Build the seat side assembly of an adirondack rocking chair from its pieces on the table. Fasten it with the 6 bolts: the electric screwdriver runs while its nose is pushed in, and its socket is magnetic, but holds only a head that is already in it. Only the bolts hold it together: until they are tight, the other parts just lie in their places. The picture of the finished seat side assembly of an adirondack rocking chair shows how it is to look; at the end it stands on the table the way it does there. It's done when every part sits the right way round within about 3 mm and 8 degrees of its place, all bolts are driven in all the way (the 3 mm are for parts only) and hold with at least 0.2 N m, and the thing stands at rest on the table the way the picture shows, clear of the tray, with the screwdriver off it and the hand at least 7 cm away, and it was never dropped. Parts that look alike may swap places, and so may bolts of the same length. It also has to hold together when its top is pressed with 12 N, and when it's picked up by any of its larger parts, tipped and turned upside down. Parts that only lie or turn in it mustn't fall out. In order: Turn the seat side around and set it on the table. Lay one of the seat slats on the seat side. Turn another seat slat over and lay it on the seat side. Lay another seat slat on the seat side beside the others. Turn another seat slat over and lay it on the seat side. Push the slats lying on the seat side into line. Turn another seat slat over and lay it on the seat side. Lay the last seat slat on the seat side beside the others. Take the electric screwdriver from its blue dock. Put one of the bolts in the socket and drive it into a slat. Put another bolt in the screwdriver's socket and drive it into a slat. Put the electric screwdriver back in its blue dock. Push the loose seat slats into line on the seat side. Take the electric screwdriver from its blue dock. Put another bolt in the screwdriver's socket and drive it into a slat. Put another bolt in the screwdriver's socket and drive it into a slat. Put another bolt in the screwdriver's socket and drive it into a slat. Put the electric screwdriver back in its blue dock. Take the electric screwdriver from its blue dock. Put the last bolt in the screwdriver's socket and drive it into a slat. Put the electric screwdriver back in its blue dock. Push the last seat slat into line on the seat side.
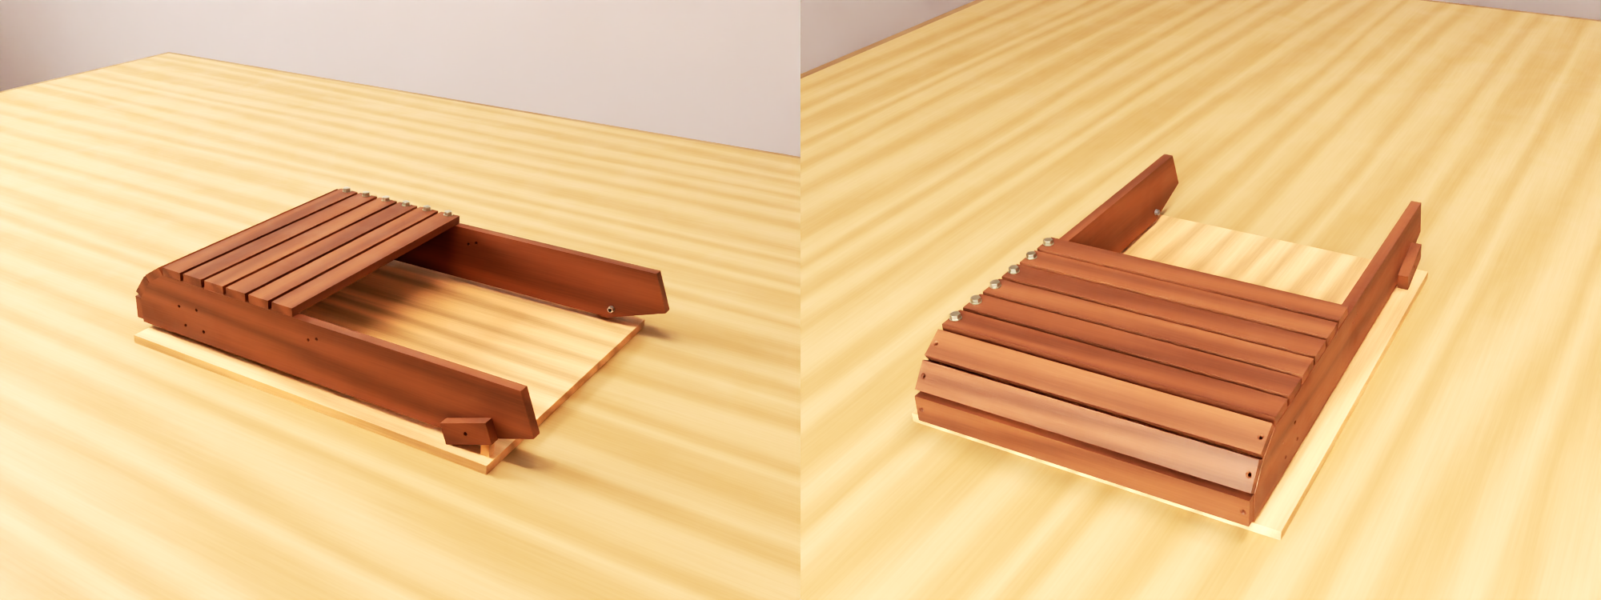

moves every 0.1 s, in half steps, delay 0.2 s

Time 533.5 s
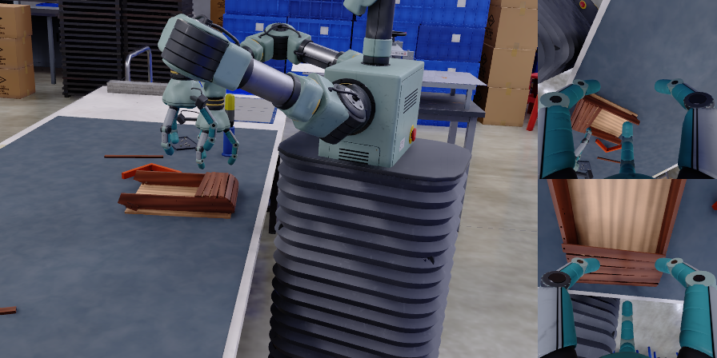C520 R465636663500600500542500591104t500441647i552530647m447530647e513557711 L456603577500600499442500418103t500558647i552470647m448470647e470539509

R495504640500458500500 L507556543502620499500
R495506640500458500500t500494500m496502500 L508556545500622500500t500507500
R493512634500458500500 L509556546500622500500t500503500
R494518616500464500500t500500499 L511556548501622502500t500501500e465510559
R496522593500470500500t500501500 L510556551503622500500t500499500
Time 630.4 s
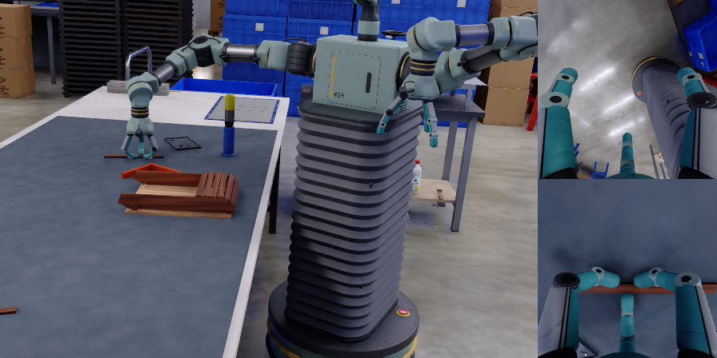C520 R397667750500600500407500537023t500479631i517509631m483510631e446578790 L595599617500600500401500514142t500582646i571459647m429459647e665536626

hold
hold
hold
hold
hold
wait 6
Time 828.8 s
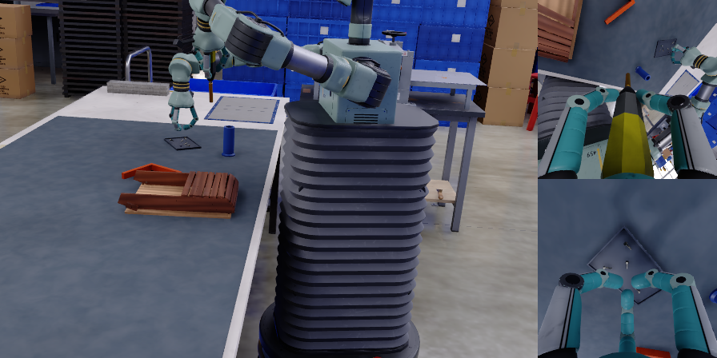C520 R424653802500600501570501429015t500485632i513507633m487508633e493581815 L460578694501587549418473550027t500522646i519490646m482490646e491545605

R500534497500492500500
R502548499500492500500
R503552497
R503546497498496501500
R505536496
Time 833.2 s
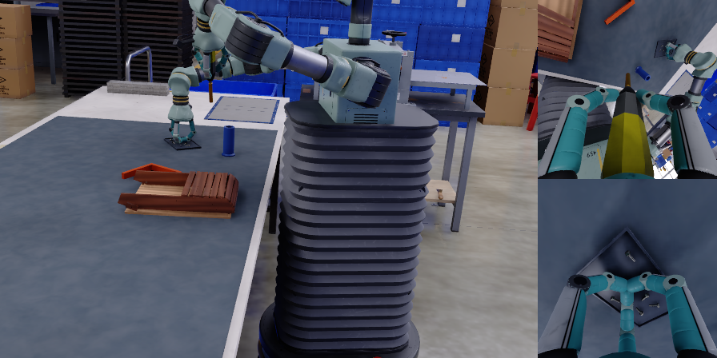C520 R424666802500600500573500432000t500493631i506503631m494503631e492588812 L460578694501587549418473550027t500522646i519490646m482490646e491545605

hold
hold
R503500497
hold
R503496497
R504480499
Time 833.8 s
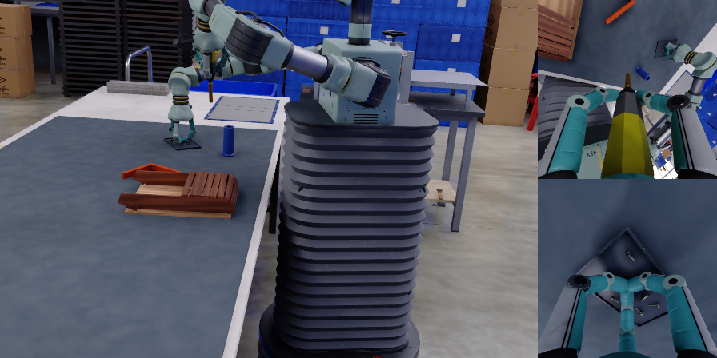C520 R424666802500600500573500432000t500493631i506503631m494503631e492588812 L460578694501587549418473550027t500522646i519490646m482490646e491545605

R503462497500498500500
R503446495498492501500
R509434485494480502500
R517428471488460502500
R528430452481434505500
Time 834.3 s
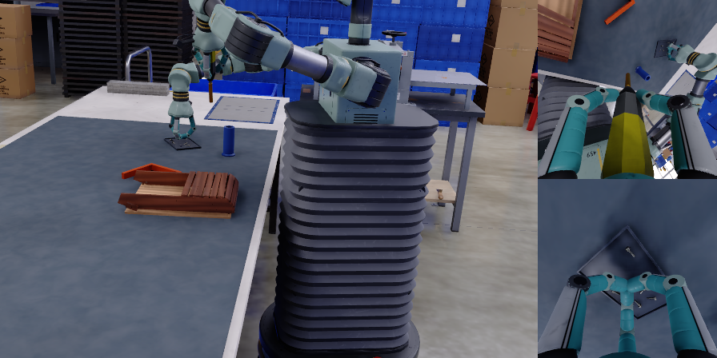C520 R424660801500600500576500435000t500493631i506503631m494503631e493584813 L460578694501587549418473550027t500522646i519490646m481490646e491545605

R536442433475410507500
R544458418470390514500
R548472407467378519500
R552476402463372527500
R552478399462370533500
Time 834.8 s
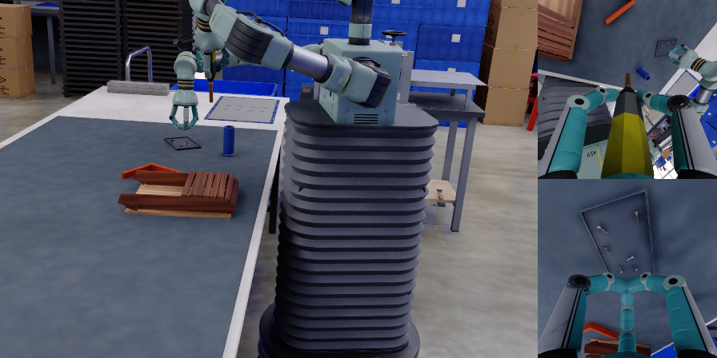C520 R431650788499599483599499488000t500493631i506503631m494503631e498580819 L460578694501587549418473550027t500522646i519490646m482490646e491545605

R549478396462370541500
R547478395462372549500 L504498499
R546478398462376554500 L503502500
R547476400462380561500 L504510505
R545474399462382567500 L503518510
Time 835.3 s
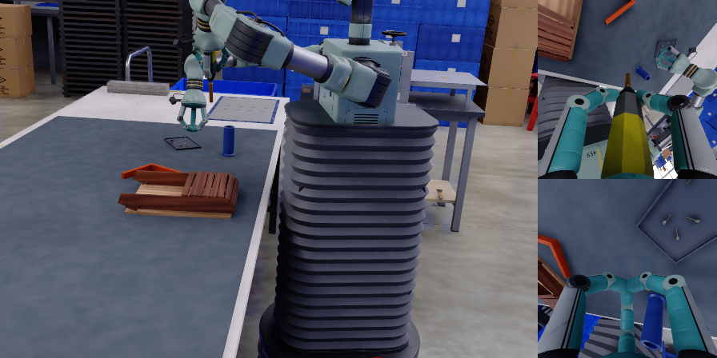C520 R440646767499591458570530565000t500493631i506503631m494503631e503583823 L460579694501587549418473550027t500522646i519490646m482490646e491545605

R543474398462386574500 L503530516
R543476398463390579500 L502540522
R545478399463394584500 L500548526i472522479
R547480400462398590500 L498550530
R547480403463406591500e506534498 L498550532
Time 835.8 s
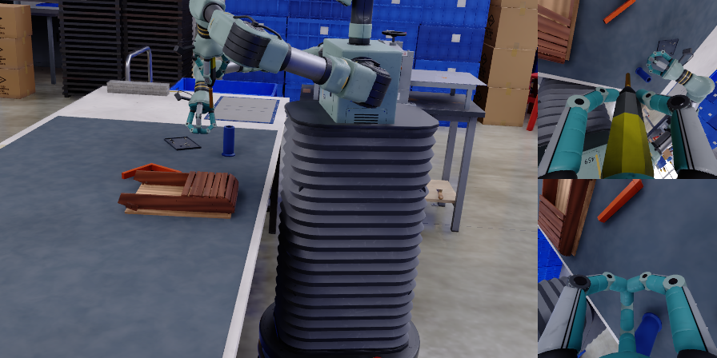C520 R448642747500577436486563576000t500493631i506503631m494503631e506588825 L460585698501587549418473550027t500522646i519490646m482490646e489549607

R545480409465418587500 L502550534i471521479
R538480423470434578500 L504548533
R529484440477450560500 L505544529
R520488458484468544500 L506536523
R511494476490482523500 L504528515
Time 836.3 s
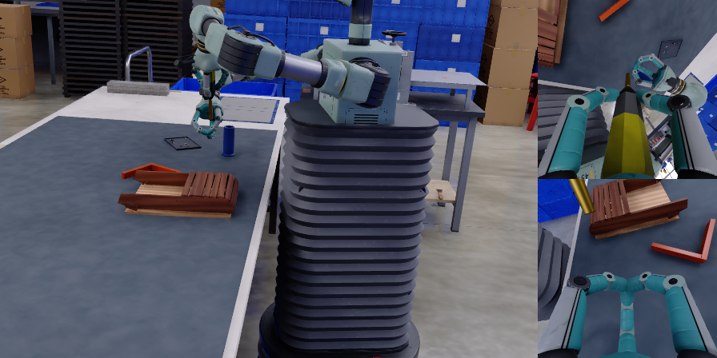C520 R456638730501561420420548536000t500493631i506503631m494503631e508594824 L459596704501587549418473550027t500522646i519490646m482490646e486555611

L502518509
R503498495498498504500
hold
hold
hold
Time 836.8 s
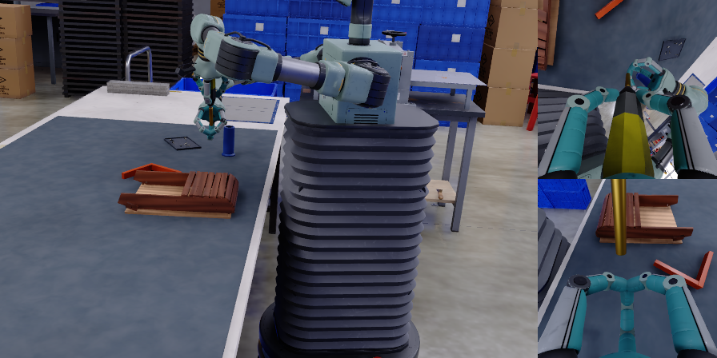C520 R458638727501557418413541528000t500493631i506503631m494503631e508596824 L459600707501587549418473550027t500522646i519490646m482490646e484557613

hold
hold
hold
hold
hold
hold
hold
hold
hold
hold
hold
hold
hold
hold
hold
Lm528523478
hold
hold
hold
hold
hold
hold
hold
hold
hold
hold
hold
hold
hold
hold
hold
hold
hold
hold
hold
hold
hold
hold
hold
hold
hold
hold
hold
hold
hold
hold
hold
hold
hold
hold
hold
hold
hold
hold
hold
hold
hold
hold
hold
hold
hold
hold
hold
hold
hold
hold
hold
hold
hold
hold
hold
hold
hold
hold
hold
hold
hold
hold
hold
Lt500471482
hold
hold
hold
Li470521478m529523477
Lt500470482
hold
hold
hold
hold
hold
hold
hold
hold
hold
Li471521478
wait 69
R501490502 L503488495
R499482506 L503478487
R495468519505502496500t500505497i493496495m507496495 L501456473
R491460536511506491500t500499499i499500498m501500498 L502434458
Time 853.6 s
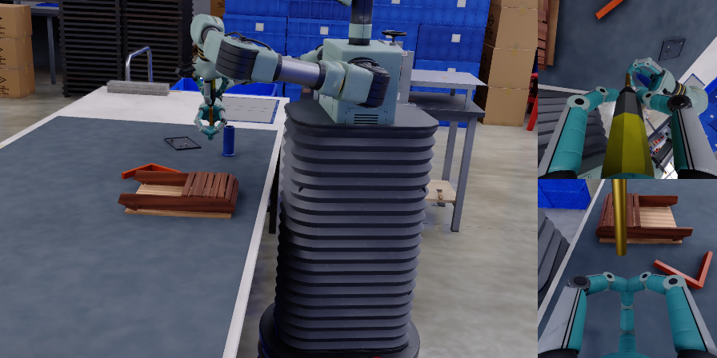C520 R457637728501557418413541528000t500493631i506503631m494503631e508595824 L460600706501587549418473550027t500522646i519490645m482490646e485557613

R481456562519514482500t500494501i506503501m495504501 L501412448501498502500
R474458588528522475500t500492502i508505502m493505502 L503400441
R467466609539530469500t500494501m494504502 L504408448
R462478621547538462500 L504426458
R458486626551544461500t500499500 L504450473
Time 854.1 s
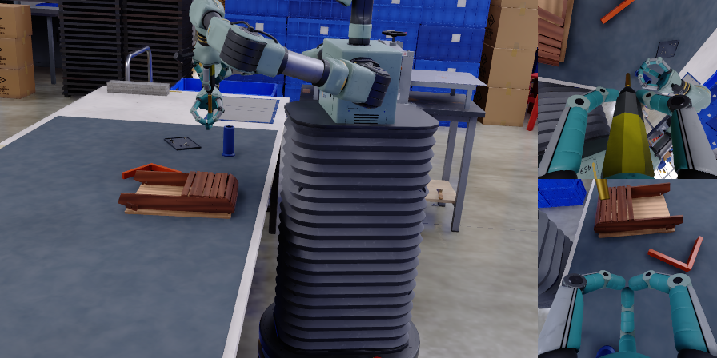C520 R453630740500567426422546541012t500486633i512507632m489507632e509588827 L459585697500587549417472549027t500522646i519490645m482490646e489549607

R458490629552548463500
R456490631553550467500e478450489
R455490632556552470500
R455492632555556473500
R456492631555558479500
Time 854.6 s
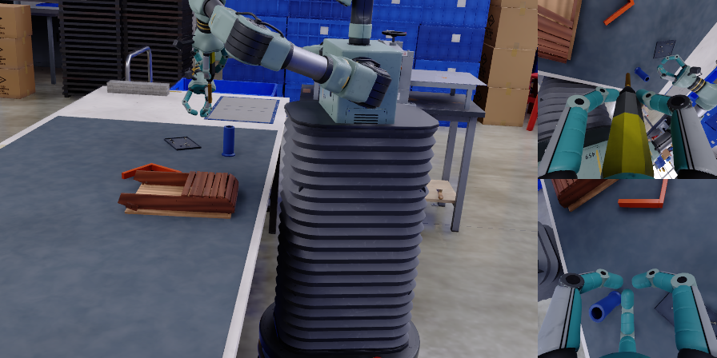C520 R444629767500588453452541577015t500485633i514508633m487508633e507578826 L460579694500587549417473549027t500522646i519490645m482490646e491545605

R460498628553558483500
R463504623552556488500
R467516609546550491500
R471530588540542496500
R478544562529530497500
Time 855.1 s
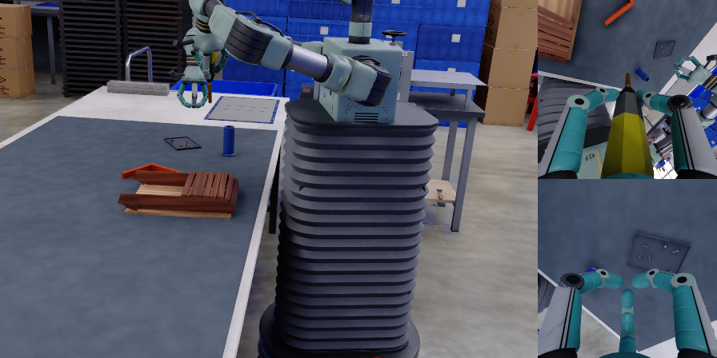C520 R436630793500599486490514599015t500485633i514508633m487508633e503572823 L460579694500587549417472549027t500522646i519490645m482490646e491545605

R488556536520518499500
R497556518
R502548506
R503530500
hold
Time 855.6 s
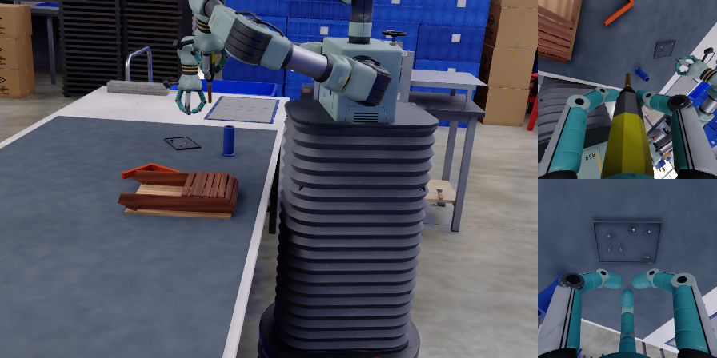C520 R432640802500600499504501600015t500485633i514508633m487508633e500575821 L460579694500587549417473549027t500522646i519490645m482490646e491545605

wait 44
Lm529522478
hold
hold
hold
hold
hold
hold
Lm528522478
hold
hold
hold
hold
hold
hold
hold
hold
hold
hold
hold
hold
hold
hold
R502498499500504500500
R497500500500512500500
R490506500500524500500
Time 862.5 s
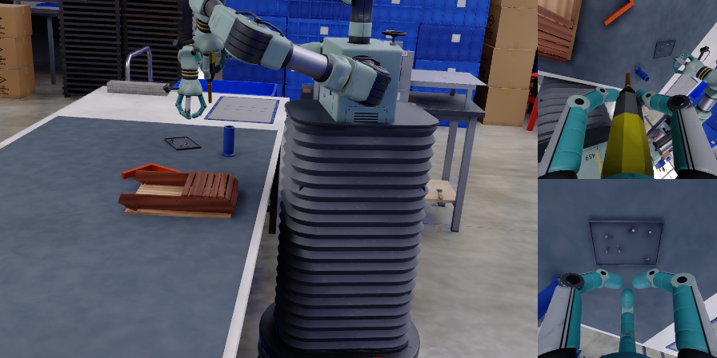C520 R432642802500600500504500600015t500485633i514508633m487508633e500576821 L460579694500587549417473549027t500522646i519490645m482490646e491545605

R478514502500544500500
R467526504500564500500
R454534504501586502500
R447538504501600502500
R447538504501600502500
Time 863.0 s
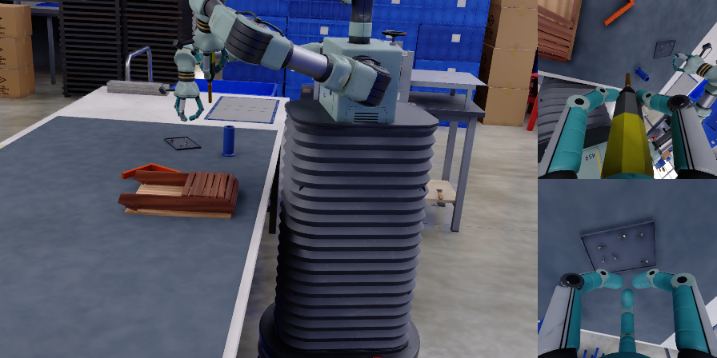C520 R428646802500600499534501594015t500485633i514508633m487508633e496579818 L460579694500587549417472549027t500522646i519490645m482490646e491545605

R453534505501590502500
R464524503501570502500
R476516502501550502500
R489506499
R497502497500514500500
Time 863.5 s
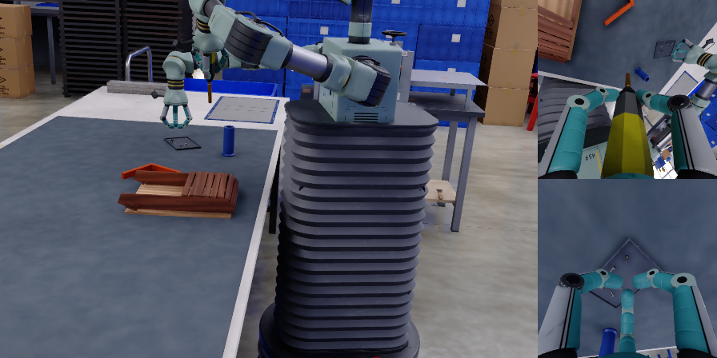C520 R418653803500600500580500560015t500485633i514508633m487508633e489584809 L460579694500587549417473549027t500522646i519490645m482490646e491545605

hold
hold
hold
hold
hold
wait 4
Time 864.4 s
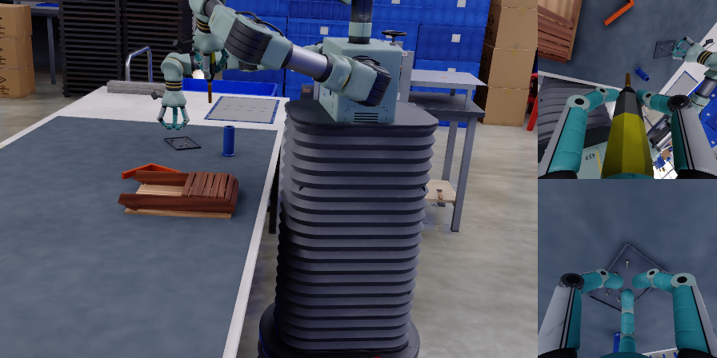C520 R417654803500600500583500555015t500485633i514508633m487508633e488584808 L460579694500587549417473549027t500522646i519490645m482490646e491545605

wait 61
R502498499i499499500
R503504500
R503514500
R504530499501502502500
R503542497501504502500
R502548496
R502548496
R500538497
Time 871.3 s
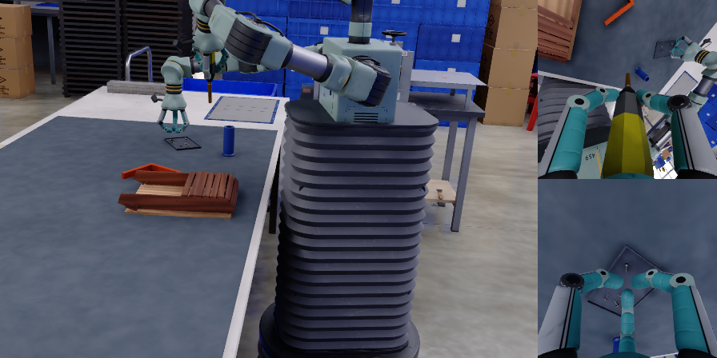C520 R417659804500600500584500554014t500485633i513507633m487508633e488588807 L460579694500587549417473549027t500522646i519490645m482490646e491545605

R502528499
R502516499
R503510497
hold
hold
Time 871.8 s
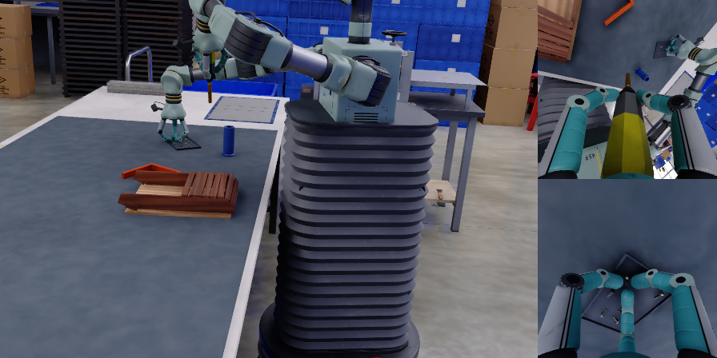C520 R417666804499600500585501553014t500485632i513507633m487508633e487591805 L460579694500587549417472549027t500522646i519490645m482490646e491545605

hold
Rt500499502
hold
hold
Rt500498503
Rm500499500
Rt500497503
Rt500497503
hold
Rt500496504
Rm500501500
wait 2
Rt500496503
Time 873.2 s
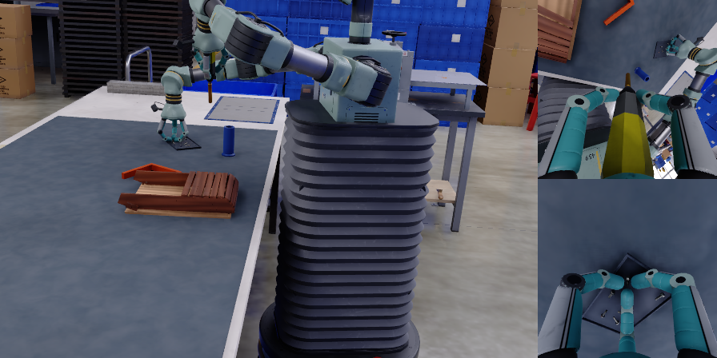C520 R417666803498600500585502553013t500486632i513507633m487508633e487591805 L460579694500587549417472549027t500522646i519490645m482490646e491545605

hold
hold
Rt500495504 L502496499
hold
hold
hold
hold
Rt500495504
Rt500494504
hold
hold
hold
hold
hold
hold
hold
hold
hold
hold
hold
Rt500494504
hold
hold
hold
hold
hold
hold
hold
hold
hold
Lm528523477
hold
Rt500494504
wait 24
Rt500499502i499500500m501499500
Rt500502499i496498498m503498498
Rt500505497i493496495m507496495
Rt500508495i489494492m510494492
Rt500506497m509495494
Ri494497497m506497497
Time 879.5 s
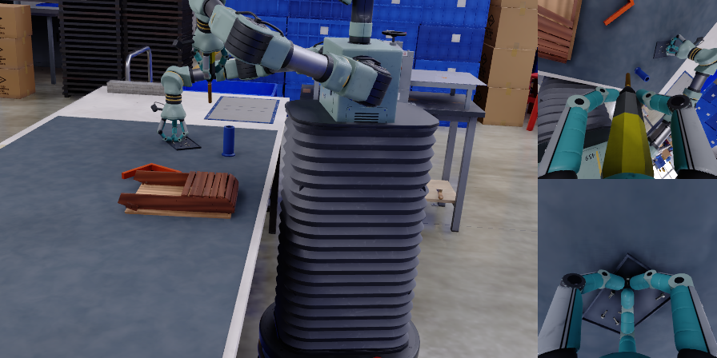C520 R417666803499600500584501554005t500489630i508505630m491505630e487592805 L459579694500587549417473549027t500522646i519490645m481490646e491545605

Rt500500501i498499500m502499500
Rt500500502i499500501m501500501
Rm501499500 Lm529522477
Ri498500500
Rt500501500i498499499m502499499
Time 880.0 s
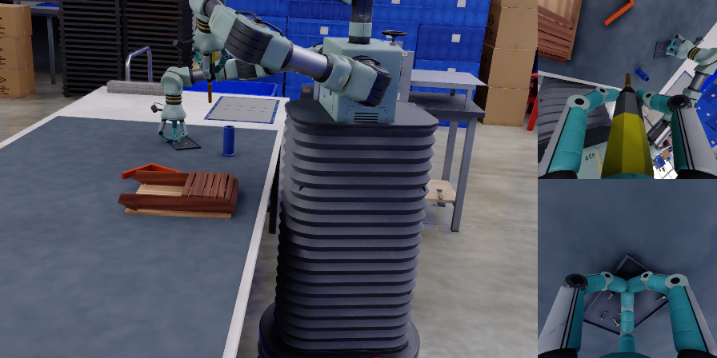C520 R417666803499600500584501554001t500491630i507504630m493504630e487591805 L460579694500587549417472549027t500522646i519490645m481490646e491545605

hold
hold
hold
hold
hold
